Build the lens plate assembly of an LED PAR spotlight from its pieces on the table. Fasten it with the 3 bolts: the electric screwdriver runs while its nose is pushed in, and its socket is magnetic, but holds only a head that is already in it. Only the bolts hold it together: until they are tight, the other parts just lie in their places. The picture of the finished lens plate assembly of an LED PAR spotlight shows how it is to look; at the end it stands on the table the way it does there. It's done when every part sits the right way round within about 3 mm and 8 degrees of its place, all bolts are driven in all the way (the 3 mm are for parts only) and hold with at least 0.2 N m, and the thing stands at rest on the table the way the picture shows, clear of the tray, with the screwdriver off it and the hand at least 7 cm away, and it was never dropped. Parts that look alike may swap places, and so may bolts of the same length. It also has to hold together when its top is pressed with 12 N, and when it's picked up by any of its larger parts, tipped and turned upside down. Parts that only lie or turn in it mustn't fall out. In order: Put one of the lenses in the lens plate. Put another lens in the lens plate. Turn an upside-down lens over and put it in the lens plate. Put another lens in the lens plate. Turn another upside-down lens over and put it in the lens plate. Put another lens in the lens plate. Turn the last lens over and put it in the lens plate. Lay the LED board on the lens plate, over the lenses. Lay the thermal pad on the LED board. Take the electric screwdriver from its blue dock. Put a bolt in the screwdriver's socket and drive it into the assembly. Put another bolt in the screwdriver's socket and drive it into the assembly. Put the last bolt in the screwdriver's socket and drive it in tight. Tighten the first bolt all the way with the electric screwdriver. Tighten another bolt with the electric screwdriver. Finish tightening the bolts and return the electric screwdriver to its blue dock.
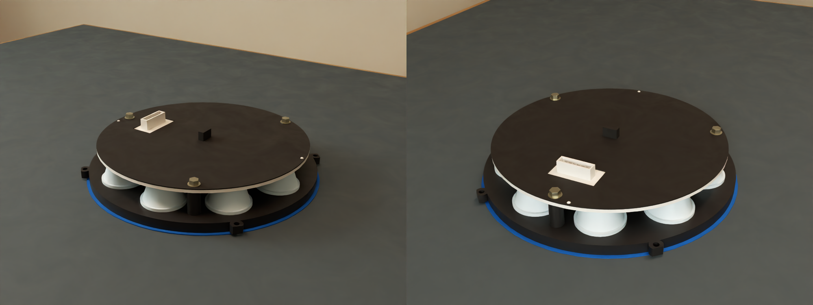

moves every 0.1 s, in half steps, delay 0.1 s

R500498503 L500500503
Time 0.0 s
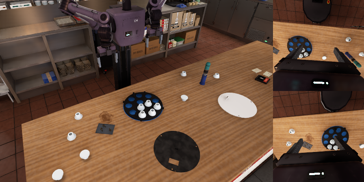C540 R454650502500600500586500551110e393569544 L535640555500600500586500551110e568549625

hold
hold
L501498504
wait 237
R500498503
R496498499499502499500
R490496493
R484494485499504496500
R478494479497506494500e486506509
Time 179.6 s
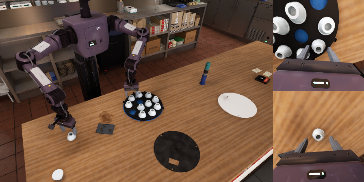C540 R399719412500600501405500532075e349618458 L493722500500600500400500499063e514624565

L497462503
L499480504
hold
L500498503
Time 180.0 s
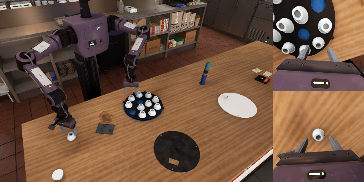C540 R399720412500600500405500532075e349619458 L492715500500600500400500499063e516620566

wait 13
R500500503
R500512503e515500495
R500524503
R500534503
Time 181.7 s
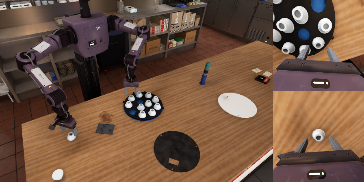C540 R399721412500600501405500532075e350619458 L492715500500600500400500499063e516620566

R499536504
R499528504
R499520504
R497514503
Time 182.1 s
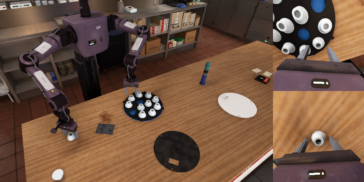C540 R399729413500600501405500532075e353621457 L492715500500600500400500499063e515620566

R500506503
R500502503
hold
hold
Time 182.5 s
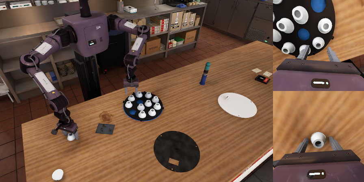C540 R399731413500600500405500532075e353622457 L492715500500600500400500499063e515620566

R500496503500500500471
hold
R500498503
hold
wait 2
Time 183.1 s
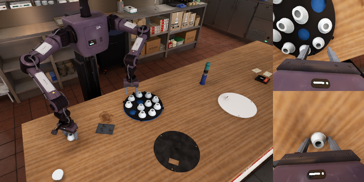C540 R399731413500600501405500532058e353622457 L492715500500600500400500499063e515620566

hold
hold
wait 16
R499488504 L506498508
R499472504 L514498517
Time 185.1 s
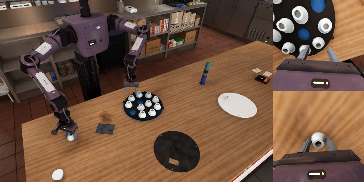C540 R399731413500600501405500532054e353622457 L492715501500600500400500499063e515620566

R511452508 L526498531
R529434516499498501500 L538498542
R551444530499494501500 L545500549
R573470542497492500500 L545500549
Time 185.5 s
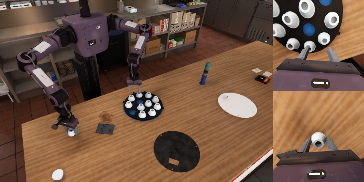C540 R403720415500600500405500531054e351619458 L499715507500600500400500499063e519619572

R586488549497492500500e549496486 L535498539
R590494551496492501500 L525498526
R589496549497492500500 L513500515
R587498551497490500500
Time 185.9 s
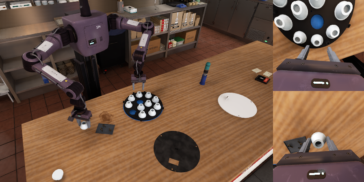C540 R422718425499600497403500525054e359618455 L506715514500600500400500499063e523618581

R587494551497490500500 L500498503
R587494551497492500500e578502494 L500498503
R590494551496492499500 Le500500497
R590492551494490500500e585504504
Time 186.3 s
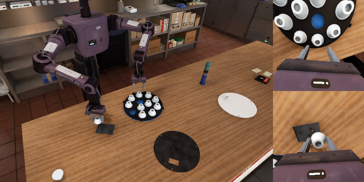C540 R441718436499600495402500518054e373619454 L507716515500600500400500499063e524618581

R587492551496492501500 Le499496496
R587496551497492500500e592502517
R584498551497490500500 Le499508499
R589492552496490499500e590500528 L500496500499500499500
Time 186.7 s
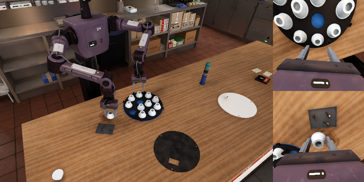C540 R461716446499600492401500512054e391620455 L507715515500600500400500499063e524617581

R584498554496492501500 Le499508499
R587492548496492499500
R583500549497492500500
R586496546497492500500
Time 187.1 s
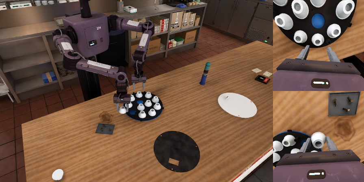C540 R481716457499599490400500505054e410621462 L507715515500600499400500499063e524618581

R574508541496492499500
R553530532496494499500
R526540516
R509536505
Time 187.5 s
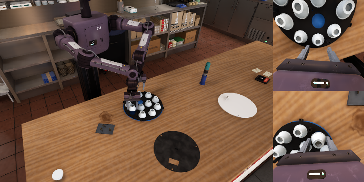C540 R496721465499599488400499500054e426624474 L507715515500600499400500499063e524617581

R499522499
R494508500
hold
hold
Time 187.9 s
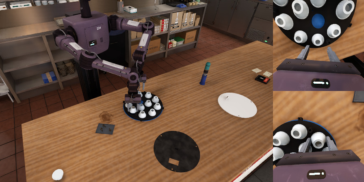C540 R496725465500599487400500500054e428627477 L507715515500600499400500499063e524617581

hold
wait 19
R496502501
R494508500501500499500
R494512500
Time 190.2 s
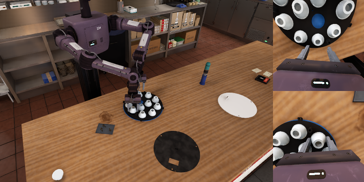C540 R496726465500599487400500500054e428627477 L507715515500600499400500499063e524617581

R497510500
R497506503
R496500507
R496500510504500501500
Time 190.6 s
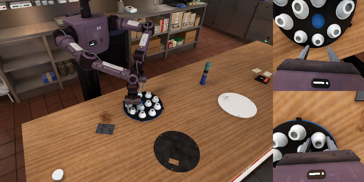C540 R496728465500599488400500500054e428629477 L507715515500600499400500499063e524617581

R497502509513498501500
R497502509517498500500
R497504506518500498500
R497504506514500500500
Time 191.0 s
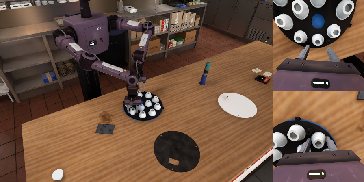C540 R496728465500600496400500500054e428629477 L507715515500600499400500499063e524617581

R497502503
hold
hold
hold
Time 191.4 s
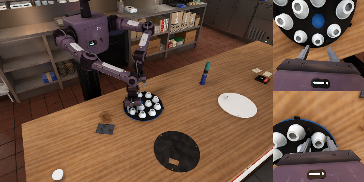C540 R496728465500600500400500500054e428630478 L507715515500600499400500499063e524617581

hold
hold
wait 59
R497502503501500499515
R497502503501500499509
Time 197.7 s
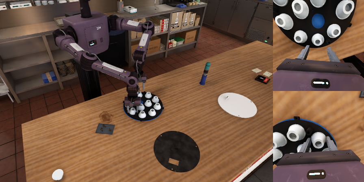C540 R496728465500600500400500500054e429630478 L507715515500600499400500499063e524618581

hold
hold
R493502502
R496488501
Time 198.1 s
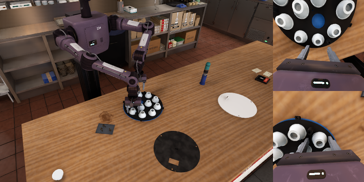C540 R496728465500600501400500500063e429630478 L507715515500600499400500499063e524618581

R494470500
R489446492499500499500
R480430481497500500500e481456473
R458450457492498500504
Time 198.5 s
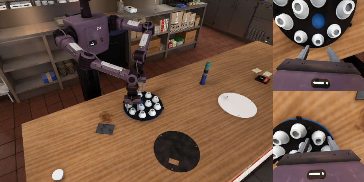C540 R495722464500600500400500500063e426627475 L507715515500600499400500499063e524618581

R438482432486498500500
R429500418484498499500
R429500415484498499500
R429500418484498499500e444486469
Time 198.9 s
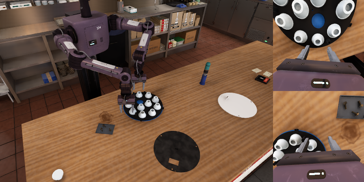C540 R484716451501600491400501498067e415621465 L507715515500600499400500499063e524617581

R429500418484498499500
R429500418482498499500
R429500418482496499500
R429500418484496499500
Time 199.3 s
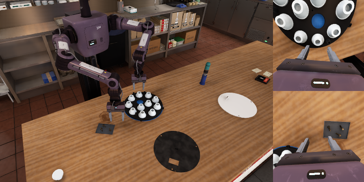C540 R469716432502598479400501497067e400618458 L507715515500600499400500499063e524617581

R429500421484498499505
R431500419482498499500
R431500419482498499503e455494492
R431498419484498499500
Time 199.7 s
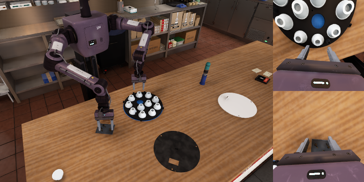C540 R453717414503594467400501494067e387617454 L507715515500600499400500499063e524617581

R431498419484498499500
R431502419482498499500
R433500419483498497500
R431498419483498497500
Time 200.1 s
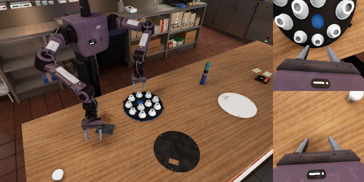C540 R438717395504589455400501492070e376616454 L507715515500600499400500499063e524617581

R431498422483496497500
R432498421483496500500
R433498419483498500503
R435496421483498497500
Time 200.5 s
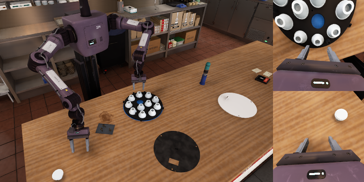C540 R422718377506583445401501490070e368618454 L507715515500600499400500499063e524617581

R432496421483498497504
R436496425483498497500e494534503
R441498432484498499500
R452498446487498499500
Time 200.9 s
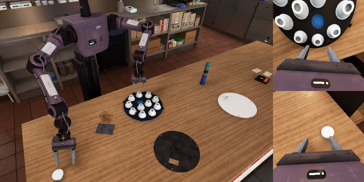C540 R408718358508576435401501488074e364622455 L507715515500600499400500499063e524617581

R470496465492498500500
R486496486
R496494499497500500500
hold
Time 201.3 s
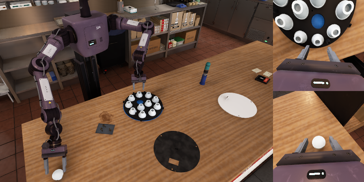C540 R400718349509572431401500487074e365626455 L507715515500600499400500499063e524617581

hold
R500498503
hold
hold
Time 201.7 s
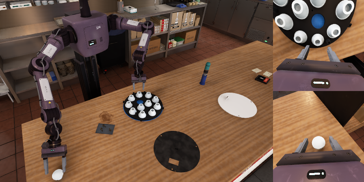C540 R400718349509571430401500487074e365626455 L507715515500600499400500499063e524617581

hold
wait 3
R499498504
R500512503
R501526504
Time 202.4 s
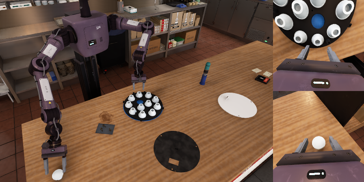C540 R400718349509571430401500487074e365626455 L507715515500600499400500499063e524617581

R503530503
R503526503499500499500
R501518504
R499508504
